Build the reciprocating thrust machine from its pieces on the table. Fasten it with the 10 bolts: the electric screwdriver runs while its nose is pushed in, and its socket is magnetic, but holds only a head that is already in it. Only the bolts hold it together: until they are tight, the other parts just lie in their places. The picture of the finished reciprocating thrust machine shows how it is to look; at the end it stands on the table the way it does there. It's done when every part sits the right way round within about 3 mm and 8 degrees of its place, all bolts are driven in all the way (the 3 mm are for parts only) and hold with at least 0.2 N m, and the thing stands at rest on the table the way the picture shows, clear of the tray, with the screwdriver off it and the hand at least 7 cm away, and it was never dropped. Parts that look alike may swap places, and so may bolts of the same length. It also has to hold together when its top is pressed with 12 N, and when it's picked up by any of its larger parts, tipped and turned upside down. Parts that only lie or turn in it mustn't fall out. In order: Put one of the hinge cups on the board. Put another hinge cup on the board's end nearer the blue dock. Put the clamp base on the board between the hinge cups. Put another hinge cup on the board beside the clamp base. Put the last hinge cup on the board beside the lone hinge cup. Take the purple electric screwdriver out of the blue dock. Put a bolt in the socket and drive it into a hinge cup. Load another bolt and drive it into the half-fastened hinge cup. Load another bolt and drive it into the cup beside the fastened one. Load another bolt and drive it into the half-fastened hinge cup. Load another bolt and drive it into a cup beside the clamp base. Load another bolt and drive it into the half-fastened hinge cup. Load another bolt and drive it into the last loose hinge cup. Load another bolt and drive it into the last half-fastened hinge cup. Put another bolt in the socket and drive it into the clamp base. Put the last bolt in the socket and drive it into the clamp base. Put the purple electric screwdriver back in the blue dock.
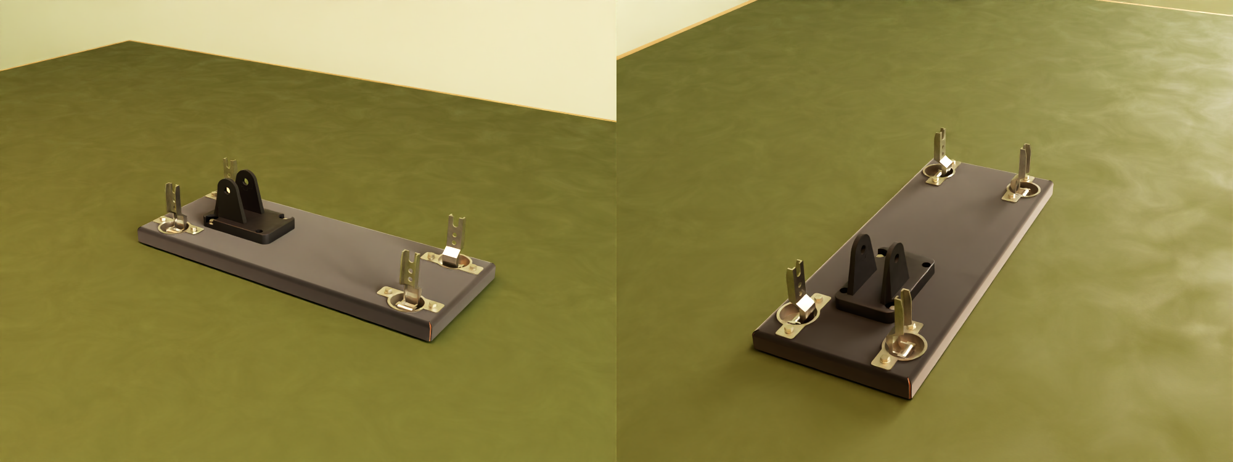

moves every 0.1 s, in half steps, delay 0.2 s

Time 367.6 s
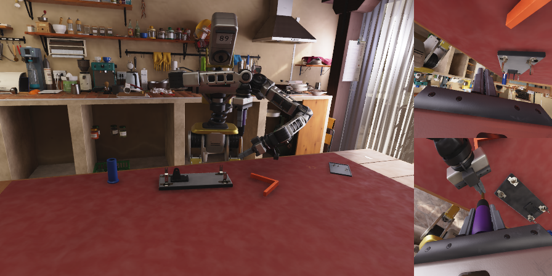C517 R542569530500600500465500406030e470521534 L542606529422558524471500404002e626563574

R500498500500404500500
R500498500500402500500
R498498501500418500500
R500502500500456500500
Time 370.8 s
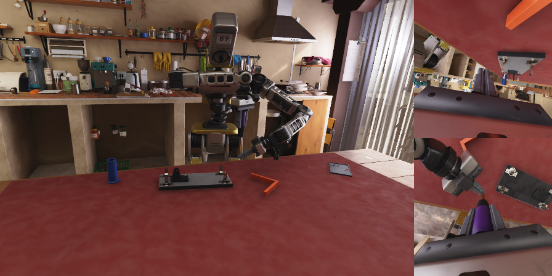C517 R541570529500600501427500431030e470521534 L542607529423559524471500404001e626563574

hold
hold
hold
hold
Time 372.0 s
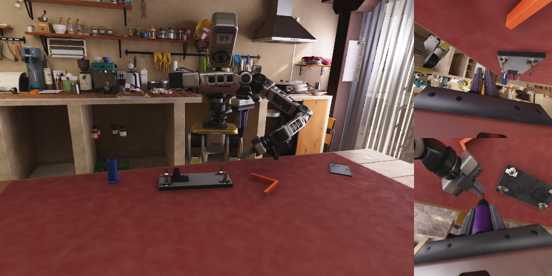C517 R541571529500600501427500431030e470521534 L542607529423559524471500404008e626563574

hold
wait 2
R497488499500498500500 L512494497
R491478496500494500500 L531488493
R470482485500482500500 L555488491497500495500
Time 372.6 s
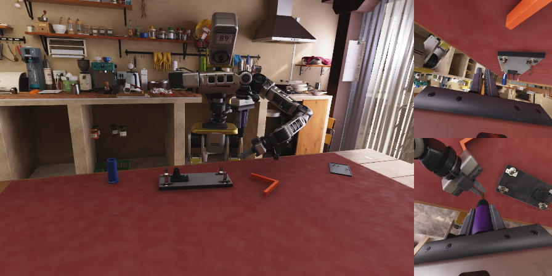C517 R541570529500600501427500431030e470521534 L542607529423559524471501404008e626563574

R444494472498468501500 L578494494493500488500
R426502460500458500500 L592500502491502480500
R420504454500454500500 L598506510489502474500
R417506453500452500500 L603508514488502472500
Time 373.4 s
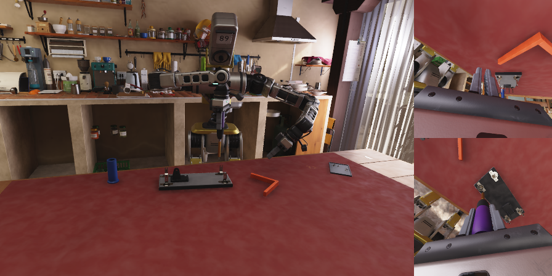C517 R514569515501600500473500404030e447522535 L579607531442580516469497405008e638551586

R420508454500452500500 L602510512487502470500
R418504455500452500500 L602510512489502469500
R415500454498450501500 L603508514490502471500
R415502454498450501500 L605506513490504471500
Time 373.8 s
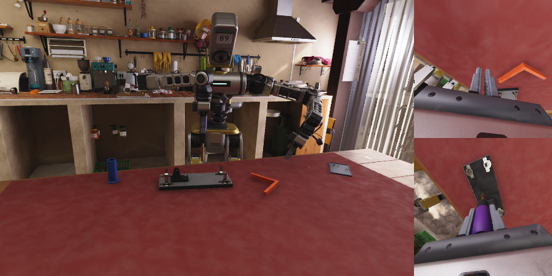C517 R494571504500600501513500401030e432525540 L604609534463593508466495406008e644542598

R418506455500452500500 L604506511490504471500
R419508457500454500500 L604506511488502472500
R422510458500454500500 L603506514490502471500
R442526469500466500500 L604504516490502471500
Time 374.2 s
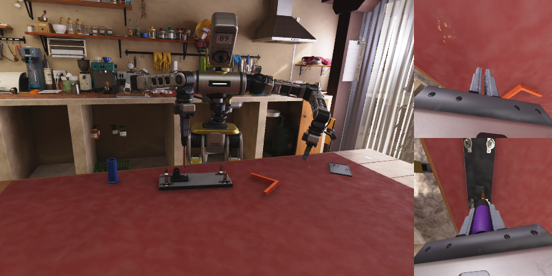C517 R478572495500600500544500410030e425526543 L624610536481598502463495407008e646538603

R471546482500482500500 L607502512490502471500
R490550494 L608502514489502469500
R497542499 L605502513489504469500
R501532502 L603502514490504471500
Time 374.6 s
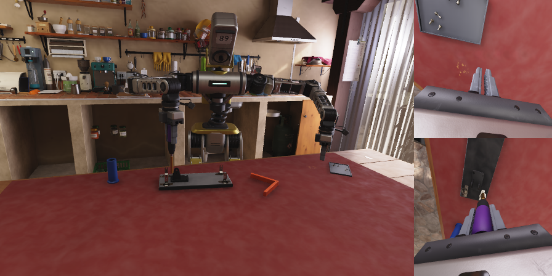C517 R467580489501600500561500421030e422528545 L647611539503600494461496408008e647533610

R501526502 L603502514492502470500
R501516502 L599506514493502472500
R500506500 L589512513492502475500
L566522510493500481500
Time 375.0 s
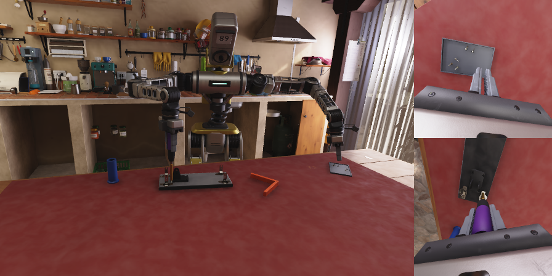C517 R467587489500600500561500421030e421532545 L670612542524596487458498409008e647529614

L538532506496500489500
L518536503499500494500
L508530502
L503520501499500498500
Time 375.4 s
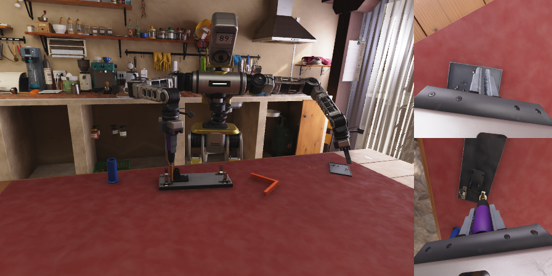C517 R467587489501600500561500421030e421532545 L682617544536592483457500410008e647530614

hold
hold
hold
hold
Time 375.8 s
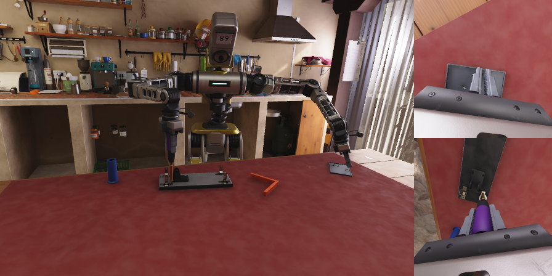C517 R467587489501600500561500421030e421532545 L683621544537591483457500410008e647532613

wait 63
L501510497500498500500
R497496499 L503522494500496500500
R496498498 L501524495
R498502497 L499518498
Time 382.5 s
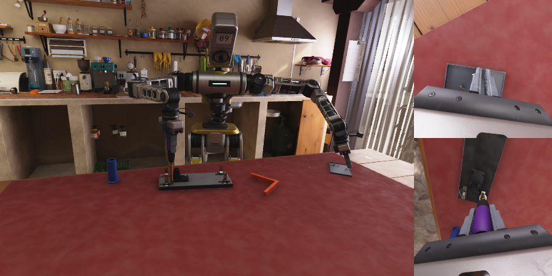C517 R467587489501600500561500421030e421532545 L683622544537591483458500409008e647532612

R500504500 L499514498
R501504502 L499512498
L500508500
R498502501
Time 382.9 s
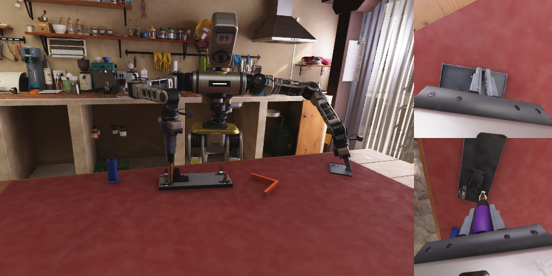C517 R467588489501600500561500421030e421533545 L683626543537591483459500409008e647535610

R500502500
hold
hold
hold
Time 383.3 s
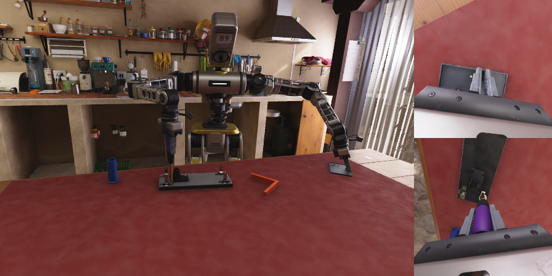C517 R467589489501600500561499421030e421533545 L683626543537591483459500409008e647536610

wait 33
R500500500
R498502501 L498502501
R498506501 L497502502
R498508501
R498508501499500503500 L498504501500500500492
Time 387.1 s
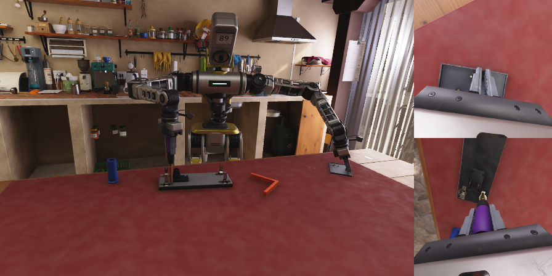C517 R466589489501600500561499421030e421533546 L683626543537591483459500409008e647536610

R500510500
R500514500
R499516498
R499516498
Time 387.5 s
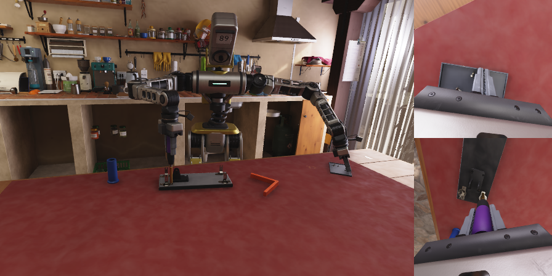C517 R467590489501600500561499421030e421533546 L683626543537591483459500409002e647536610

hold
R498514501
hold
hold
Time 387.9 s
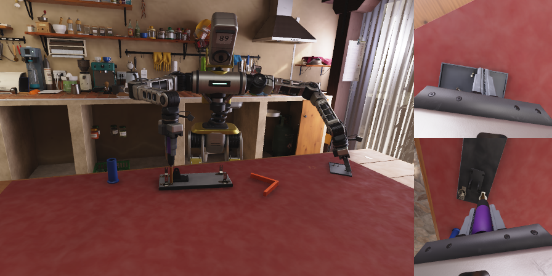C517 R467590489500600500561500421030e422534545 L683626543537591483459500409002e647536610

R497514499
hold
hold
R497514499
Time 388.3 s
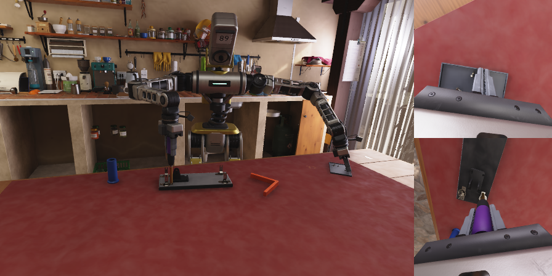C517 R467591489501600500561499421030e421534545 L683626543537591483459500409002e647536610

R499514498
hold
R499514498
hold
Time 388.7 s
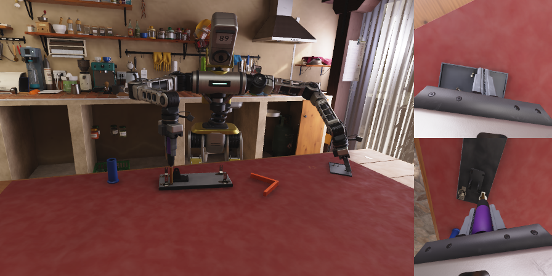C517 R467591489500600500561500421030e422534545 L683626543537591483459500409002e647536610

R497514499
hold
R497516499
hold
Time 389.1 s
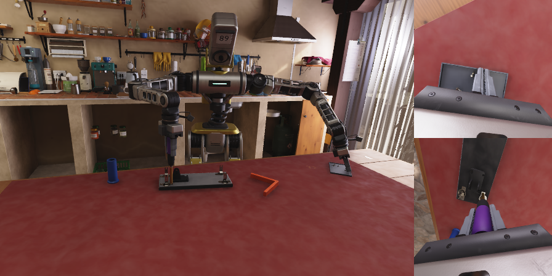C517 R467591489500600500561500421030e422534545 L683626543537591483459500409002e647536610

hold
hold
hold
hold
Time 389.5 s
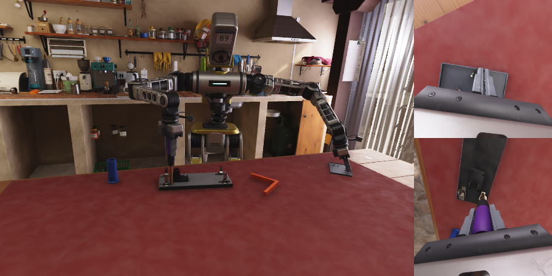C517 R467591489501600500561500421030e422534545 L683626543537591483459500409002e647536610

hold
R498514501
hold
hold
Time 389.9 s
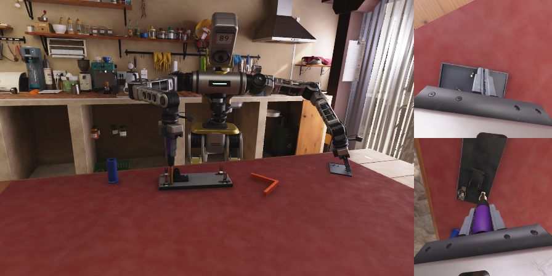C517 R467591489501600500561500421030e422534545 L683626543537591483459500409002e647536610

hold
hold
hold
hold
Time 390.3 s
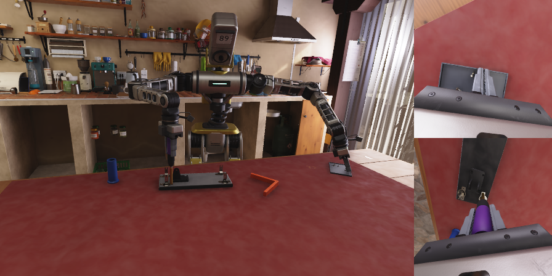C517 R467591489500600500561499421030e421534545 L683626543537591483459500409002e647536610

hold
hold
hold
hold
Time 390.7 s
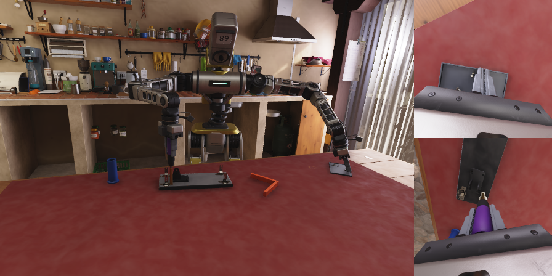C517 R467591489500600500562499421030e422534545 L683626543537591483459500409002e647536610

hold
R497514499
hold
hold
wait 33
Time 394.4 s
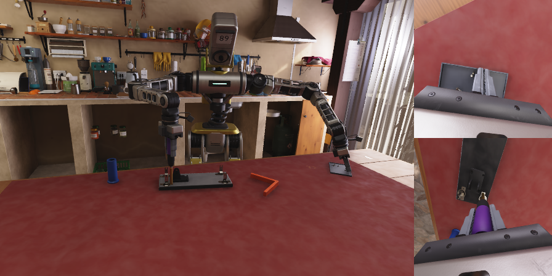C517 R467591489501600500561499421030e422534545 L683626543537591483459500409002e647536610

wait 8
R498508501 L500490500
R501500502 L498470501
R510498508494500510500 L496444498
R524502518487500521500 L489430497501500502500
R534506522482500529500 L464440493503500512500
R534510522483500531500 L429460490506500522500
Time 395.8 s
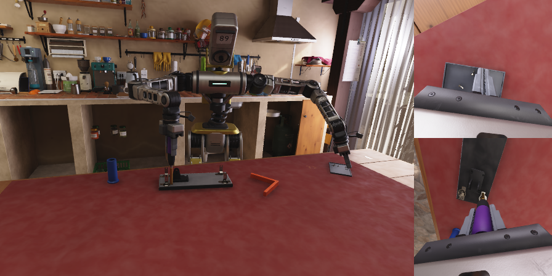C517 R468591490498600498561500421030e422534545 L682620543537591483459500409002e647532612

R531512521484500528500 L405480488508498525500
R530514520484500528500 L395494487510498529500
R521508513489500520500 L390500486511498531500
R507502505 L390500486511498531500
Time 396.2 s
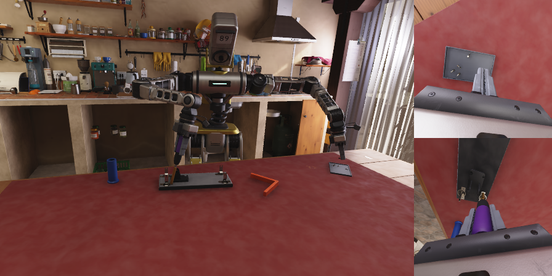C517 R475592494475595484561502421030e428532542 L669610542525596487459498409002e647528615

R501492502 L388498487510498529500
R502486503 L391494487508498530500
R504472502502500499500 L393494491509496532500
R504460502503500494500 L394494490511496531500
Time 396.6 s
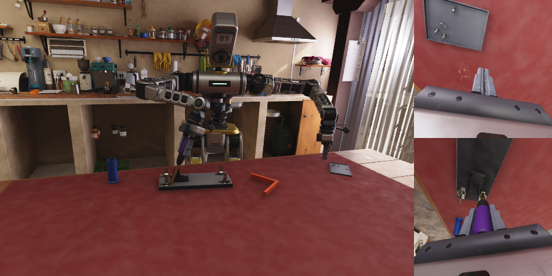C517 R478592496467592479561504421030e432532540 L645610539503600495461496408002e647533610

R505442504507500489500 L392496489511498531500
R510428508510500485500 L392498489511498531500
R530432520508500486500 L393498488510498529500e489528462
R558452536508500486500 L392498486510498529500
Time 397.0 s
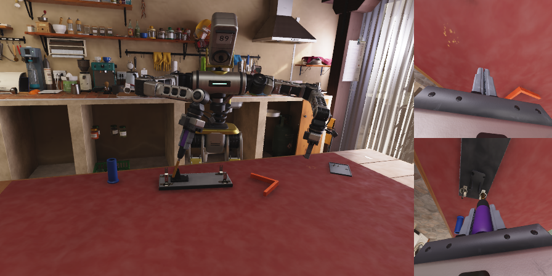C517 R479582497473595483561503421030e430527541 L618608536477597503465495407002e645540602

R581468548509500488500e536482486 L391496485511498531500
R590478554507500489500e544472484 L391494485513498530500
R593482557506500490500 L392492486513498530500
R592482558507500489500 L391492487510498529500
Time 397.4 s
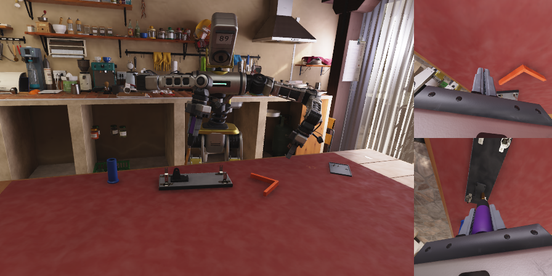C517 R490573504482598488561502421030e434524539 L597607534459591510467495406002e643546596

R590486559507500489500 L392494489510498529500
R586484556507500489500 L393490488513498530500
R584484557507500489500e553492492 L393488488513498530500
R583484556507500489500 L395488487512498528500
